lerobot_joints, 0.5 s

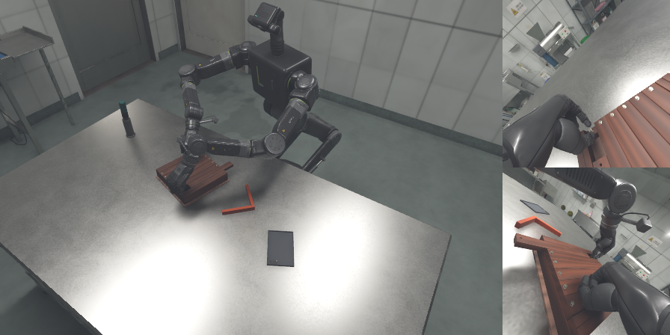R joints 82 24 -88 92 46 -32 35, 572 75 37, 22 28 -93, 60 71 36, 0, tips 34 68 99, 21 43 63, 5 40 64, -10 38 59, -22 37 55. L joints 74 22 -46 61 34 -73 30, 721 220 54, 0 0 -100, -100 -9 0, 4, tips 14 -33 124, 17 -58 125, 7 -45 70, -10 -42 61, -22 -41 56. Torso joints 188. Base. Camera 1043 1152 1059, -43 -59 -68, -81 59 1
{"right_j1.pos": 82.0, "right_j2.pos": 23.8, "right_j3.pos": -88.3, "right_j4.pos": 91.7, "right_j5.pos": 45.7, "right_j6.pos": -32.1, "right_j7.pos": 35.5, "right_grip.pos": 0, "right_thumb_x.pos": 34.1, "right_thumb_y.pos": 67.7, "right_thumb_z.pos": 98.5, "right_index_x.pos": 20.7, "right_index_y.pos": 42.6, "right_index_z.pos": 63.4, "right_middle_x.pos": 5.0, "right_middle_y.pos": 40.1, "right_middle_z.pos": 64.2, "right_ring_x.pos": -10.1, "right_ring_y.pos": 37.8, "right_ring_z.pos": 58.8, "right_little_x.pos": -21.9, "right_little_y.pos": 37.5, "right_little_z.pos": 54.6, "left_j1.pos": 73.9, "left_j2.pos": 22.3, "left_j3.pos": -46.1, "left_j4.pos": 61.1, "left_j5.pos": 34.1, "left_j6.pos": -72.7, "left_j7.pos": 30.3, "left_grip.pos": 4, "left_thumb_x.pos": 14.3, "left_thumb_y.pos": -32.6, "left_thumb_z.pos": 124.4, "left_index_x.pos": 16.7, "left_index_y.pos": -57.6, "left_index_z.pos": 125.1, "left_middle_x.pos": 6.8, "left_middle_y.pos": -45.4, "left_middle_z.pos": 69.7, "left_ring_x.pos": -9.7, "left_ring_y.pos": -42.2, "left_ring_z.pos": 61.5, "left_little_x.pos": -22.0, "left_little_y.pos": -40.6, "left_little_z.pos": 55.9, "t1.pos": 188.4, "forward.pos": 0.0, "left.pos": 0.0, "turn_left.pos": 0.0}

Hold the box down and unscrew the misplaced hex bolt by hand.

{"right_j1.pos": 80.6, "right_j2.pos": 23.4, "right_j3.pos": -88.8, "right_j4.pos": 90.9, "right_j5.pos": 43.6, "right_j6.pos": -32.1, "right_j7.pos": 35.7, "right_grip.pos": 0, "right_thumb_x.pos": 32.2, "right_thumb_y.pos": 54.7, "right_thumb_z.pos": 107.5, "right_index_x.pos": 20.8, "right_index_y.pos": 41.9, "right_index_z.pos": 63.8, "right_middle_x.pos": 5.0, "right_middle_y.pos": 40.1, "right_middle_z.pos": 64.0, "right_ring_x.pos": -10.2, "right_ring_y.pos": 37.8, "right_ring_z.pos": 59.3, "right_little_x.pos": -21.6, "right_little_y.pos": 37.4, "right_little_z.pos": 54.5, "left_j1.pos": 74.1, "left_j2.pos": 22.1, "left_j3.pos": -46.1, "left_j4.pos": 60.8, "left_j5.pos": 34.1, "left_j6.pos": -72.7, "left_j7.pos": 30.1, "left_grip.pos": 0, "left_thumb_x.pos": 12.3, "left_thumb_y.pos": -44.7, "left_thumb_z.pos": 123.1, "left_index_x.pos": 21.6, "left_index_y.pos": -44.9, "left_index_z.pos": 122.6, "left_middle_x.pos": 6.8, "left_middle_y.pos": -45.4, "left_middle_z.pos": 69.7, "left_ring_x.pos": -9.7, "left_ring_y.pos": -42.1, "left_ring_z.pos": 60.7, "left_little_x.pos": -21.8, "left_little_y.pos": -40.6, "left_little_z.pos": 56.0, "t1.pos": 187.6, "forward.pos": 0.0, "left.pos": 0.0, "turn_left.pos": 0.0}
